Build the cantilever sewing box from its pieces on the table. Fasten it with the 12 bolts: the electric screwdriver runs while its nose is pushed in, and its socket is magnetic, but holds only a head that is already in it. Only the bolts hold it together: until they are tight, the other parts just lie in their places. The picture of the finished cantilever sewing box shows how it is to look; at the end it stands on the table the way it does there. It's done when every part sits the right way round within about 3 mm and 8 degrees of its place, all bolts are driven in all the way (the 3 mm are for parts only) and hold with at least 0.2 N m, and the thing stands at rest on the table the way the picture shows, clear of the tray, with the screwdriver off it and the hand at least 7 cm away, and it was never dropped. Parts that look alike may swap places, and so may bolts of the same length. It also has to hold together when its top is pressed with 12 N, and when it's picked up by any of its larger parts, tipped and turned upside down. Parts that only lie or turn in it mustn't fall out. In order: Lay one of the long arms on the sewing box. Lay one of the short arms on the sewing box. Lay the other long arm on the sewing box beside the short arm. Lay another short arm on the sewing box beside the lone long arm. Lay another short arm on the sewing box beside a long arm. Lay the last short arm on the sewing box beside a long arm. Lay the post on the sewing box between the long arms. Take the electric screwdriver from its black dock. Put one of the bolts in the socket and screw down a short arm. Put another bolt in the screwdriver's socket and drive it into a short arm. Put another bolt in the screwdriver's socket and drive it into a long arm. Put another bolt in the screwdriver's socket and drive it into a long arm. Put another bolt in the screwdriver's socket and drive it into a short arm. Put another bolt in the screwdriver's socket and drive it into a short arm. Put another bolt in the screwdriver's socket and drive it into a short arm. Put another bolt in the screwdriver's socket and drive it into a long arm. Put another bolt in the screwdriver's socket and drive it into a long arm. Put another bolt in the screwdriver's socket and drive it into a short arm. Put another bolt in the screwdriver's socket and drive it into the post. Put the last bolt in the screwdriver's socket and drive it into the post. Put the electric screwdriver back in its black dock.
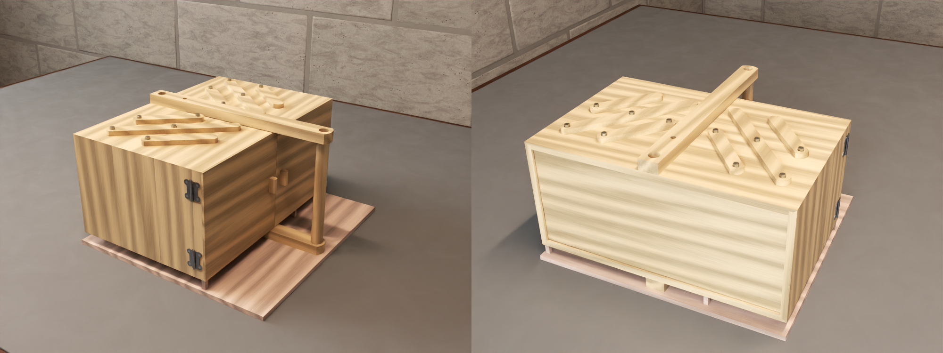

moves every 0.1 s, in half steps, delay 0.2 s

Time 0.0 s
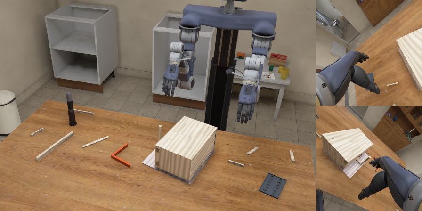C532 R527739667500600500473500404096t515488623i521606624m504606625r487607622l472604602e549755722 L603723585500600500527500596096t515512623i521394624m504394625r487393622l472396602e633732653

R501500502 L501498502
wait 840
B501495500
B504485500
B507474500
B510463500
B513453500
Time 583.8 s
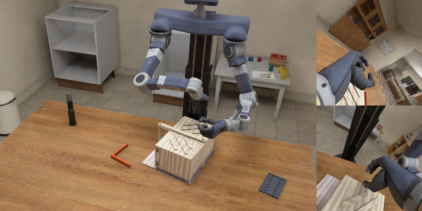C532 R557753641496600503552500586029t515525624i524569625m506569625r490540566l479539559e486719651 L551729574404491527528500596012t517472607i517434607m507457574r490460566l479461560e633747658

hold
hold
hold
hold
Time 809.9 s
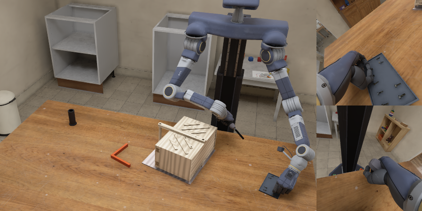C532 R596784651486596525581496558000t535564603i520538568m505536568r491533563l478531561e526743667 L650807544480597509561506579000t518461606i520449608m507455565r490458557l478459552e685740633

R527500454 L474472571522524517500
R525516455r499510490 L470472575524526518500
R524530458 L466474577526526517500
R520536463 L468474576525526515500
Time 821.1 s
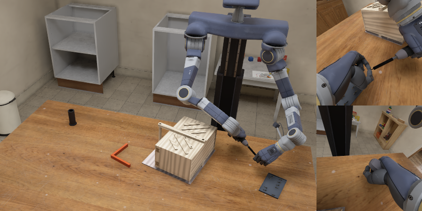C532 R610794627487596525581496558000t535564603i520538568m506536568r491533563l478531561e543734647 L635791582483590541588495547000t518461606i519449608m507455565r490458557l478459552e688744645

hold
hold
hold
hold
hold
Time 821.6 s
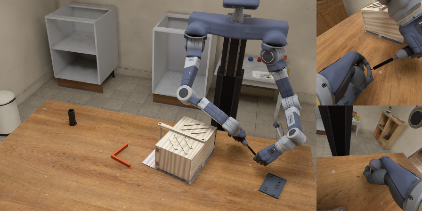C532 R610794627487596525581496558000t535564603i520538568m506536568r491533563l478531561e543734647 L635791582483590541588495547000t517461606i519449608m507455565r490458557l478459552e688744645

Ri500508492
hold
Lt501497498
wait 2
Rm500507491r499510489
hold
Ri501507491 Lt501496498i501503498
hold
Rl500510485
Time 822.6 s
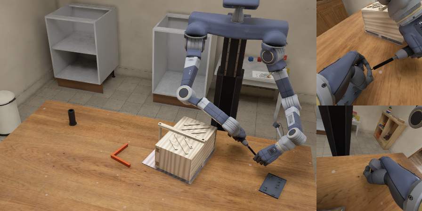C532 R610794627487596525581496558000t535564603i520538568m506536568r491533563l478531561e543734647 L635791582483590541588495547000t518461606i519449608m507455565r490458557l478459552e688744645

Lt500496498
hold
Rr499511490
Rm500508492
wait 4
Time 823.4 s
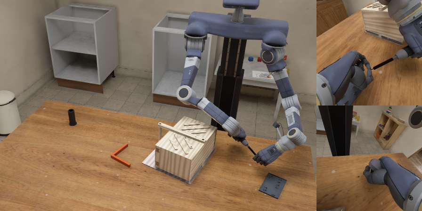C532 R610794627487596525581496558000t535564603i520538568m506536568r491533563l478531560e543734647 L635791582483590541588495547000t518461606i520449608m507455565r490458557l478459552e688744645

hold
Ri501507492
hold
Rm499508492l500511486
hold
hold
Lt501496498
Rl499510486
hold
Rm500508492
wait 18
Rm500508492
Rr498510490
hold
hold
hold
Lt502495498
hold
hold
Lt501496498
hold
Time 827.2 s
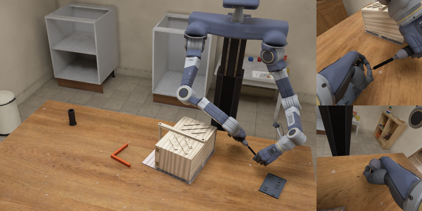C532 R610794627487596525581496558000t535564603i520538568m505536568r490533563l478531560e543734647 L636791582483590541588495547000t519461606i520449608m507455565r490458557l478459552e688744645

hold
Rl500511487
Rr499511490
hold
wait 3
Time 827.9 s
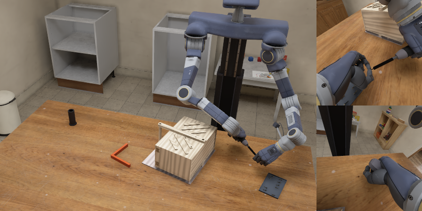C532 R610794627487596525581496558000t535564603i520538568m505536568r491533564l478531561e543734647 L635791582483590541588495547000t519461606i520449608m507455565r490458557l478459552e688744645

hold
hold
Rl499510486
hold
hold
Rr499510489
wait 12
Rl500510485
hold
hold
hold
hold
hold
hold
hold
Rl499510486
hold
hold
Lt501496497
hold
hold
Li500503499
